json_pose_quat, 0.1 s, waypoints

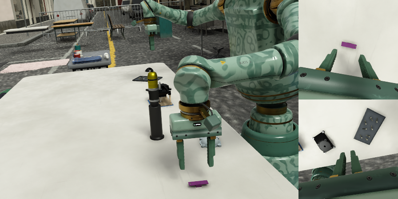R 452 -409 195, 0 0 -100, 1 -100 0, 14. L 504 558 57, 0 0 -100, 100 -8 0, 57. Base. Camera 678 1183 428, -11 -95 -31, -99 14 -8
{"right": {"position": [0.452, -0.409, 0.195], "rotation": [0.002, -1.000, -0.005, 0.001], "gripper": 0.014}, "left": {"position": [0.504, 0.558, 0.057], "rotation": [0.003, 0.734, 0.679, 0.000], "gripper": 0.057}, "base": [0.000, 0.000, 0.000]}

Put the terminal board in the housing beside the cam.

{"right": {"rotation": [0.003, -1.000, -0.005, 0.001]}, "left": {"position": [0.505, 0.566, 0.040], "rotation": [0.002, 0.738, 0.675, 0.001]}}
